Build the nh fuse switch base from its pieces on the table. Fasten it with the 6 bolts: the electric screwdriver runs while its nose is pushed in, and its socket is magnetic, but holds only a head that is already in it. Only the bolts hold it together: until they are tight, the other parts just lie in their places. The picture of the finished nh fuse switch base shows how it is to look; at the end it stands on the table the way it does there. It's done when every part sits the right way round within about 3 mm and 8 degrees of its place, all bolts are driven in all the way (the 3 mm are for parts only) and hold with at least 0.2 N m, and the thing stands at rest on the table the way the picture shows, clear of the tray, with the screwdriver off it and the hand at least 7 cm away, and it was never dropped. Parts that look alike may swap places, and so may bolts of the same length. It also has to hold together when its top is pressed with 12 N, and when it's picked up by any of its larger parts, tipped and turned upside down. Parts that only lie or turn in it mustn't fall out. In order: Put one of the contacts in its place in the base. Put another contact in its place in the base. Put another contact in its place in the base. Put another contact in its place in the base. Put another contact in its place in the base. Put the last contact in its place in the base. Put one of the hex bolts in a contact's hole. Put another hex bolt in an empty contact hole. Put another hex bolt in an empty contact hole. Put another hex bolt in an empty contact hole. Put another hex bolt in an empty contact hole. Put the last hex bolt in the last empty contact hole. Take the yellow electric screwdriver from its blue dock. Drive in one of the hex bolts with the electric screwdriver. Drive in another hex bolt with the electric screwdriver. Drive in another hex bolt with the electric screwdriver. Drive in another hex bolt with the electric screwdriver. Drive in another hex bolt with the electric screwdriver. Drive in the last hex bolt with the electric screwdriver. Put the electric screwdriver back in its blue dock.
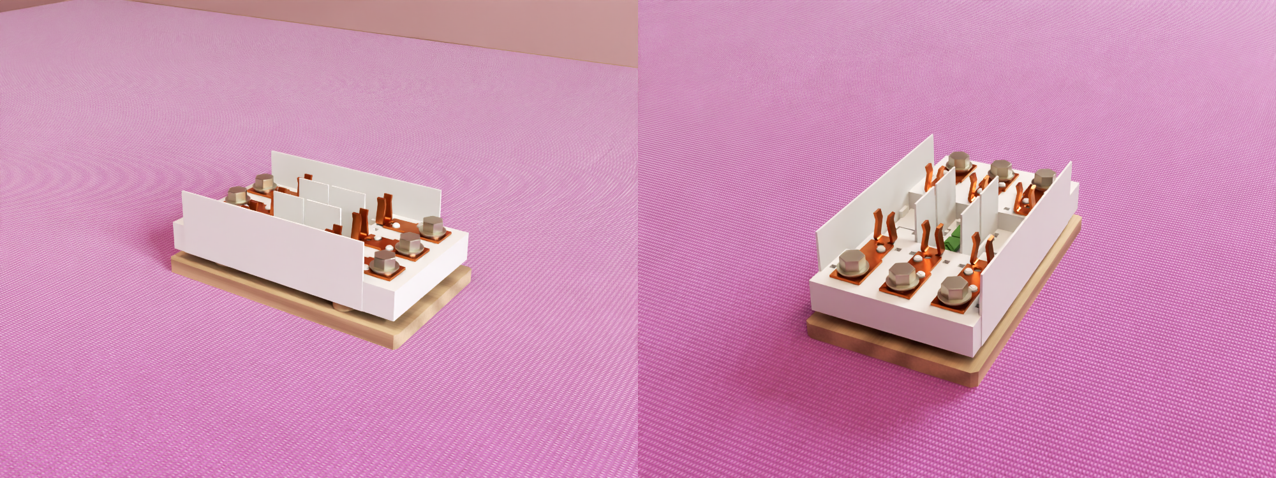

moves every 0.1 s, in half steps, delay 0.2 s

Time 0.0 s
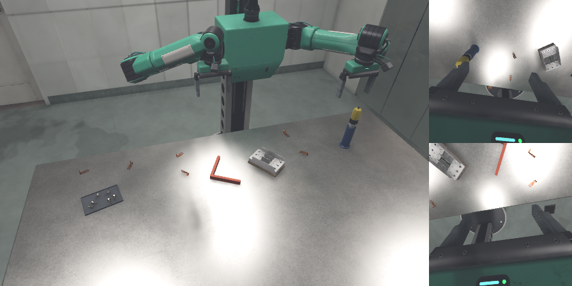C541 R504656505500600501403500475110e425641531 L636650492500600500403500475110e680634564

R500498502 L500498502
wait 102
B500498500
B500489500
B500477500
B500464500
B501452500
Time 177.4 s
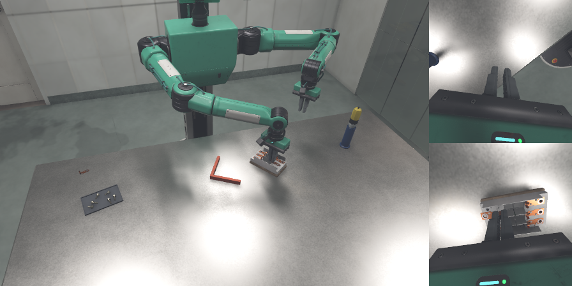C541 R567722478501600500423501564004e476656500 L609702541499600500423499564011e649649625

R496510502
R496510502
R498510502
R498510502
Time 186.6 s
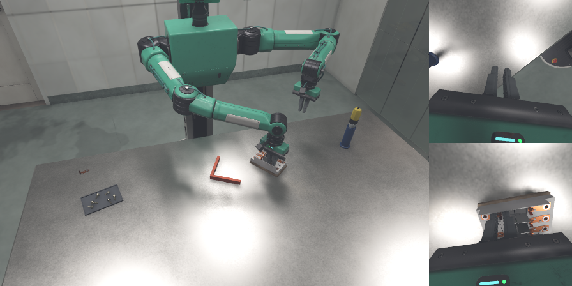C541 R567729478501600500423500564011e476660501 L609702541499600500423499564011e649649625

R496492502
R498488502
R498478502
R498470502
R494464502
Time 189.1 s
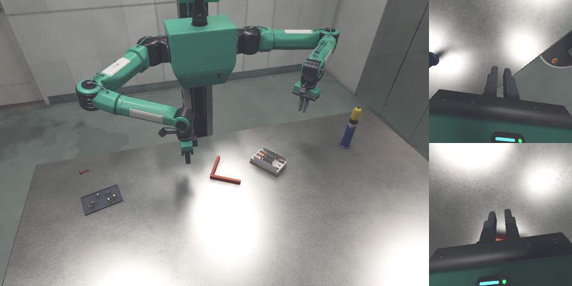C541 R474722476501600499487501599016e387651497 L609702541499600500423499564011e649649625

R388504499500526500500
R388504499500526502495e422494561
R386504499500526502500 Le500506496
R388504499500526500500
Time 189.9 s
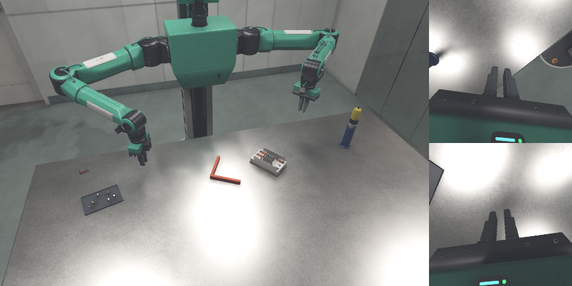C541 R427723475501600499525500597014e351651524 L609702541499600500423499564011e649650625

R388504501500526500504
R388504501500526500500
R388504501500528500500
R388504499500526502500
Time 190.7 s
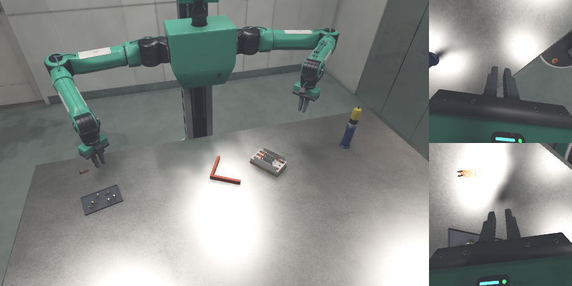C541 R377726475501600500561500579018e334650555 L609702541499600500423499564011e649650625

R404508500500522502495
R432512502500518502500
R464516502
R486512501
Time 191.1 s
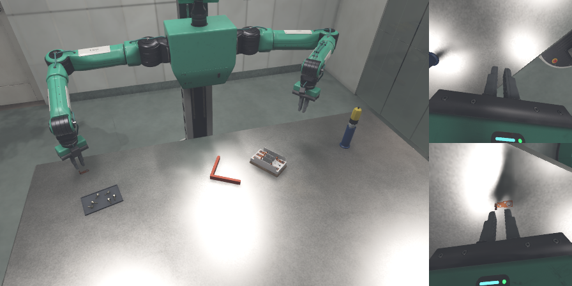C541 R359727474500600500573500569016e332649560 L609702541500600500423499564011e649650625

hold
R502498500500502500500
hold
hold
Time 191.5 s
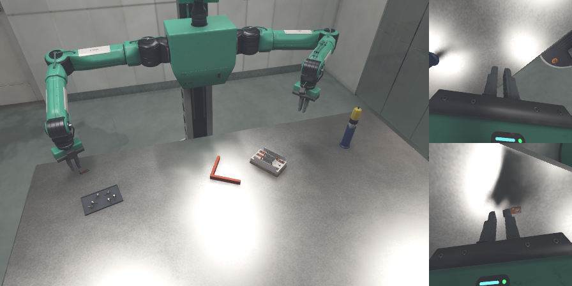C541 R356730474500600500574500567016e332649561 L609702541500600500423499564011e649650625

R500498502
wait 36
R502498502
R508502501498502500500
R512508497498504500500
R512516497500504500500
R510520499500504500500
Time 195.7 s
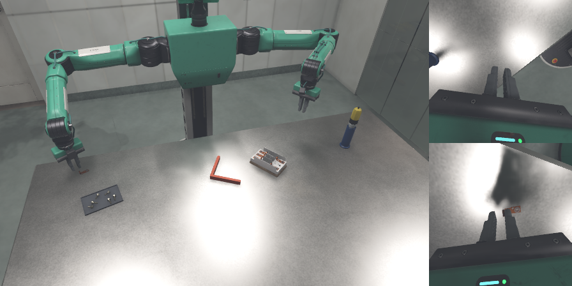C541 R356730474500600499575500566016e332649561 L609702541500600500423499564011e649650625

R506520500
R502518502
R500512502
R502506500
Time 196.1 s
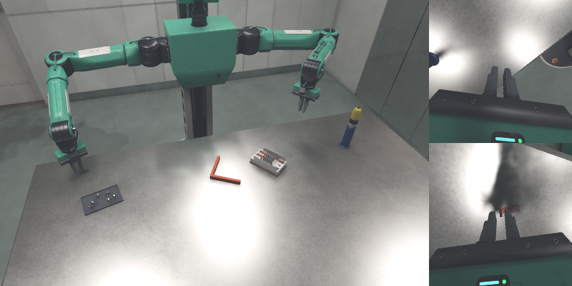C541 R358734473500600499577500564016e333650558 L609702541500600500423499564011e649650625

hold
hold
R500498502500500500495
hold
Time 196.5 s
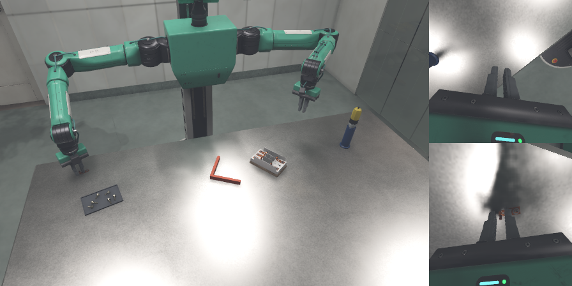C541 R358736473500600499577500564016e333650558 L609702541500600500423499564011e649650625

R500498502500500500497
R500496502500500500497
R500496502500500500497
hold
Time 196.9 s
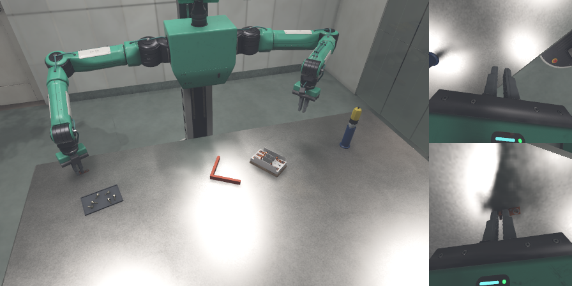C541 R358736473500600499576500564009e333650558 L609702541500600500423499564011e649650625

R500498502500500500497
hold
hold
R500498502500500500505
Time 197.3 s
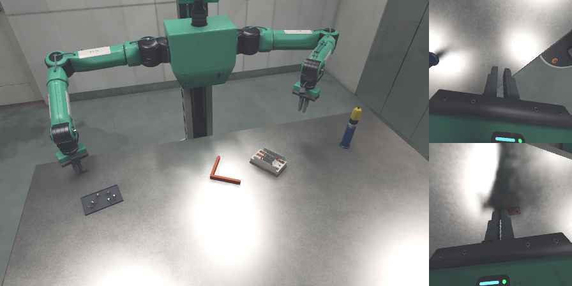C541 R358736473500600500576500564004e333650558 L609702541500600500423499564011e649650625

hold
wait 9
R502496500
R502490500
R506482500
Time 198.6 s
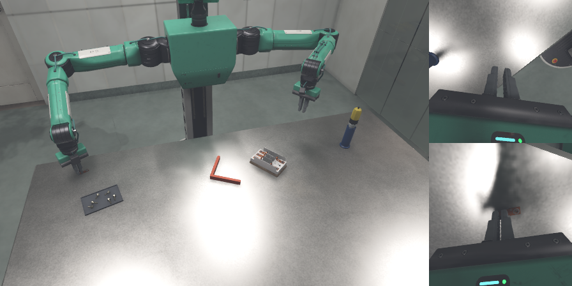C541 R358736473500600500576500564004e333650558 L609702541500600500423499564011e649650625

R518472503500504500500
R544468505500508500500
R578474507500514500500
R600484506500518500500
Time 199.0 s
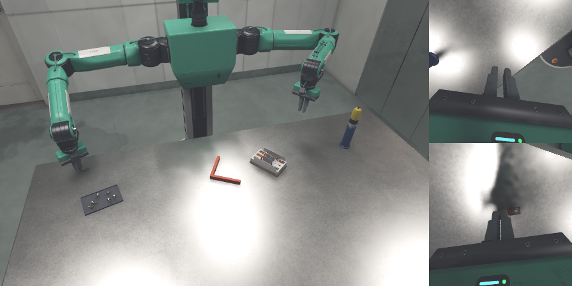C541 R360733473500600500577500564004e333650558 L609702541500600500423499564011e649650625

R610490507500520500500
R612490507500522500500e519500451
R610492507500522500500 Le500502498
R610492507500520500500e528500440
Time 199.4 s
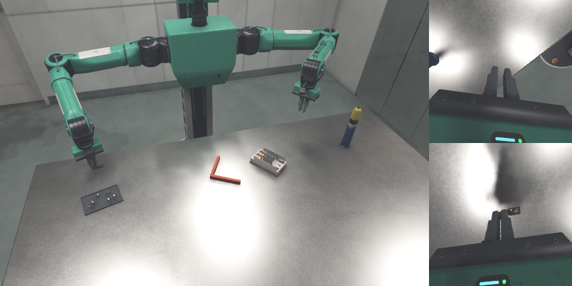C541 R379729474500600499584500554004e335650553 L609702541500600500423499564011e649650625

R610492507500520500500 Le500508498
R610488505500522500500e537494430
R610494507500522500500 Le500510498
R612488503498520498500e549492425
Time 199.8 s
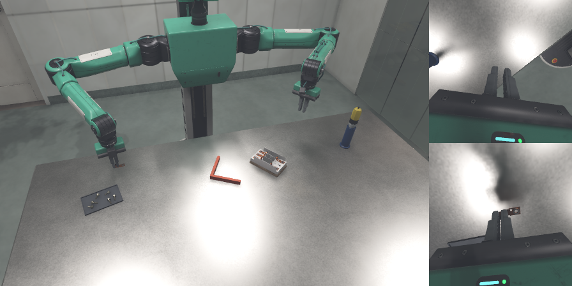C541 R402727475499600499591501540004e340651541 L609702541500600500423500564011e649649625

R610496507500520498500
R610490507500520500500
R612492509500522500500
R612492507500522500500e573504427
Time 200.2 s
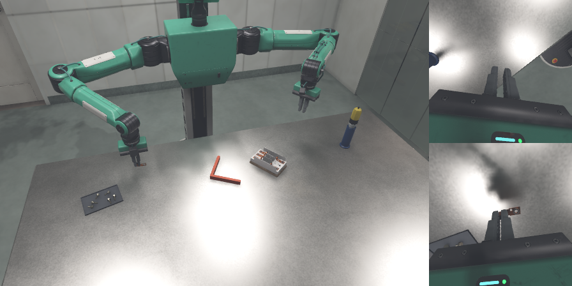C541 R428726476499600499597501524004e353651523 L609702541500600500423499564011e649650625

R612494505500520498500 Le500502498
R612494505500520498500e583502431
R610494507500520500500 Le500508496
R610488507498522500500
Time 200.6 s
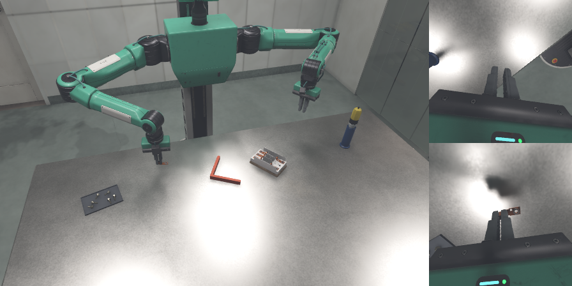C541 R449725477499600500599501511004e364652511 L609702541500600500423500564011e649649625

R610490507498522498500
R606496507500520498500
R606492505500520500500
R608492507500520500500
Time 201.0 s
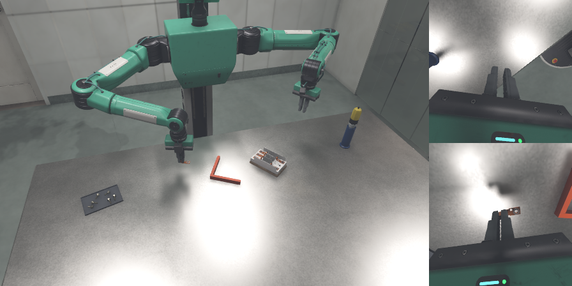C541 R472724478499600499600501495004e383652499 L609702541500600500423499564011e649650625

R608492507500520500500
R606492507500520498500
R610490507498522498500
R610490507498522500500
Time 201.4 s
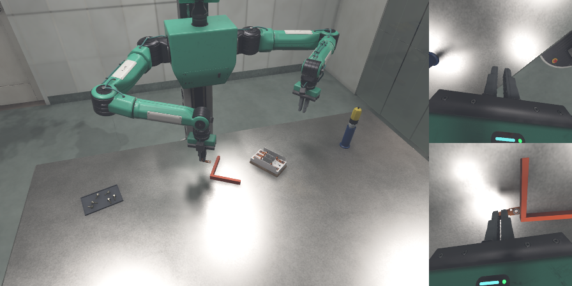C541 R497722479499600500598501479004e409654490 L609702541499600500423499564011e649650625

R610492507498520500500
R608492505500520498500
R608490505500520498500
R608490507498522498500
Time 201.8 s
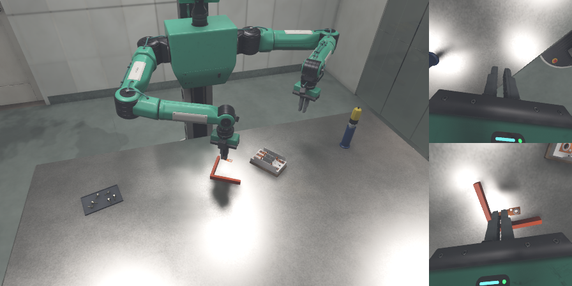C541 R521721481498600500593501464004e432655488 L609702541499600500423499564011e649650625

R606492507498520500500
R606492507498520500500
R608490505498520498500
R604494505498520498500
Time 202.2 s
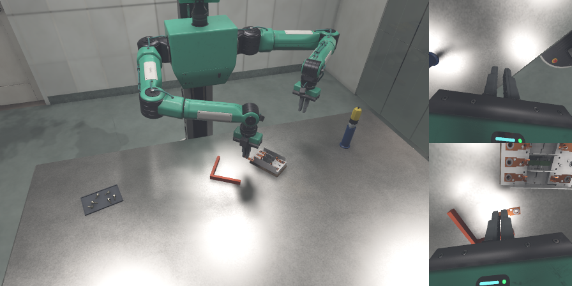C541 R541720482499600500588501452004e450656490 L609702541499600500423499564011e649650625

R596500504498520498500
R576508505498516498500
R544516503
R514516499498502500500
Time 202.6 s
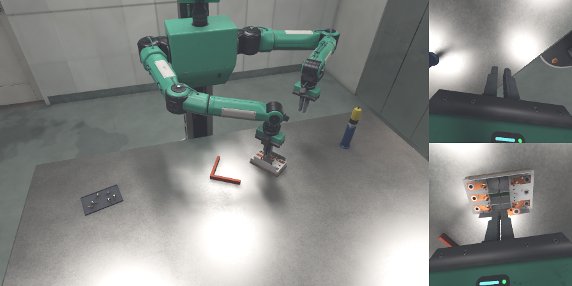C541 R564719483499600500579501439004e473656499 L609702541499600500423499564011e649650625

R500508498
R498500500
hold
hold
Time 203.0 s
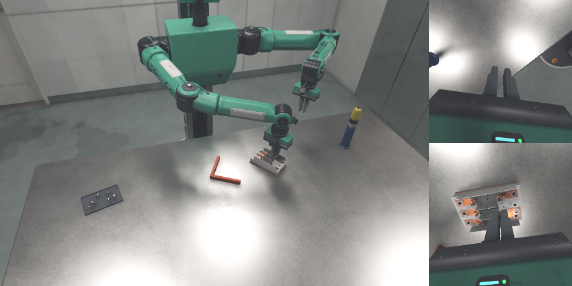C541 R570722483499600500577501436004e479658502 L609702541499600500423499564011e649650625

hold
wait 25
R498502502500500498500
R498508500
R498510500
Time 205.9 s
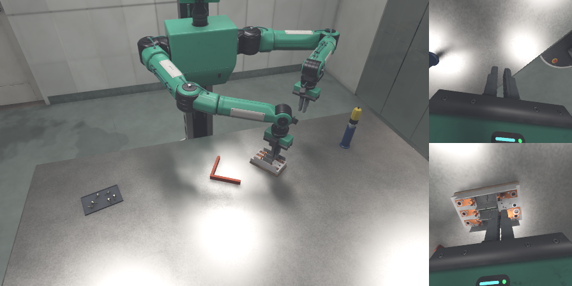C541 R570722483499600499577501437004e480658503 L609702541499600500423499564011e649650625

R498510502
R498510502
R498510502
R498508502
